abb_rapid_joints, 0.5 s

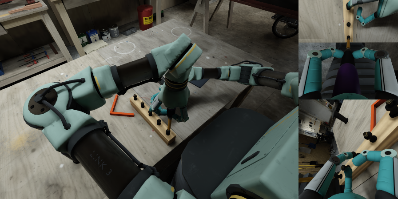R joints 48 35 -64 98 -84 51 -73, 466 23 102, -1 93 -37, 0 -37 -93, 13, tips 0 5 144, 17 10 109, -16 10 108. L joints 94 18 -79 127 -122 121 9, 335 31 227, 1 0 -100, 50 -87 0, 24, tips 0 20 132, 19 -10 133, -15 -10 133. Torso joints 332. Base. Camera 151 245 661, 51 -35 -78, -61 -79 -5
T_ROB_R: MoveAbsJ [47.5,35.3,-63.8,98.3,-83.7,51.0,-72.9], vmax, fine, tool0;
T_ROB_R: g_MoveTo 13.0;
T_ROB_R: Set_thumb [0.0,5.3,143.8];
T_ROB_R: Set_index [16.7,9.7,108.6];
T_ROB_R: Set_middle [-16.2,9.7,108.0];
T_ROB_L: MoveAbsJ [93.6,17.6,-79.2,127.1,-122.2,120.9,8.7], vmax, fine, tool0;
T_ROB_L: g_MoveTo 23.7;
T_ROB_L: Set_thumb [0.0,19.9,132.3];
T_ROB_L: Set_index [18.6,-10.1,133.2];
T_ROB_L: Set_middle [-15.4,-10.2,132.7];
Set_torso [331.8];
Set_base [0.0,0.0,0.0];

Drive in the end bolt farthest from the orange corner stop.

T_ROB_R: g_MoveTo 9.7;
T_ROB_R: Set_thumb [0.0,0.7,147.0];
T_ROB_R: Set_index [16.6,9.4,108.5];
T_ROB_R: Set_middle [-16.1,9.3,108.3];
T_ROB_L: MoveAbsJ [93.5,17.3,-79.0,127.4,-122.1,121.1,9.2], vmax, fine, tool0;
T_ROB_L: g_MoveTo 8.9;
T_ROB_L: Set_thumb [0.0,11.6,127.1];
T_ROB_L: Set_index [4.4,-2.7,123.6];
T_ROB_L: Set_middle [-2.5,-5.1,124.6];
